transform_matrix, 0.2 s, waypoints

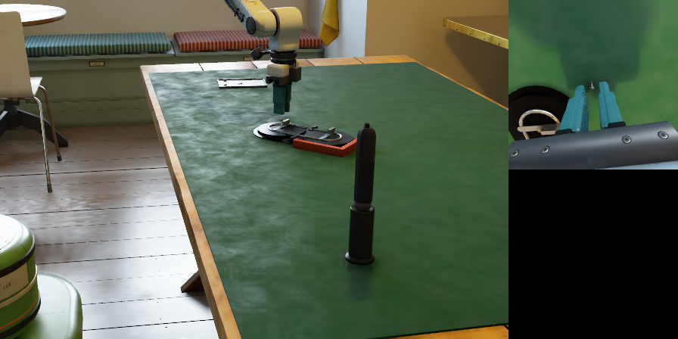R 784 13 35, -1 1 -100, 64 77 0, 19. Base. Camera 336 -1912 578, 18 92 -34, 98 -19 0
matrix: -0.768 0.640 -0.014 0.784 0.640 0.768 0.014 0.013 0.020 0.002 -1.000 0.035; gripper: 0.019
base: 0.000 0.000 0.000

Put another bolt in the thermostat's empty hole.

matrix: -0.703 0.711 -0.002 0.785 0.711 0.703 -0.001 0.012 0.001 -0.002 -1.000 0.030
